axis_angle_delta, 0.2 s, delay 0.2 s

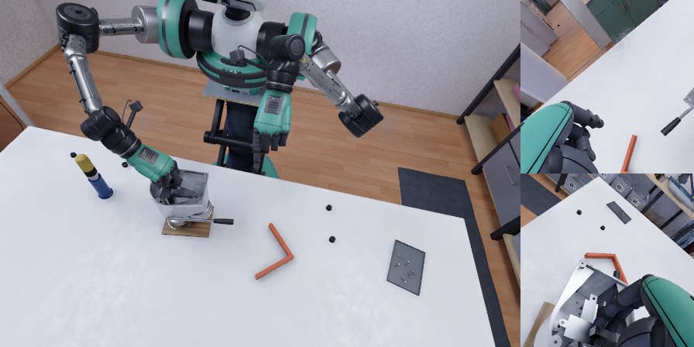R 540 -67 214, 0 0 -100, 3 100 0, 6, tips 14 38 124, 24 58 126, 6 61 124, -10 43 56, -22 42 51. L 474 177 353, 0 0 -100, -100 0 0, 72, tips 15 12 123, 15 -106 124, 6 -44 74, -10 -40 66, -21 -39 60. Base. Camera 925 245 851, -60 -9 -80, -22 97 5

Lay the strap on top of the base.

right position: -0.1 0.0 -0.5; gripper: 0.0; thumb: 0.2 0.8 -0.3; index: -0.2 -0.6 -0.3; middle: 0.0 -0.3 -0.1; ring: 0.0 0.0 0.0; little: 0.1 -0.1 0.1
left position: 0.0 0.0 0.0; gripper: 7.2; thumb: 0.0 0.0 0.0; index: 0.0 0.0 0.0; middle: 0.0 0.0 0.0; ring: 0.0 0.0 0.0; little: 0.0 0.0 0.0
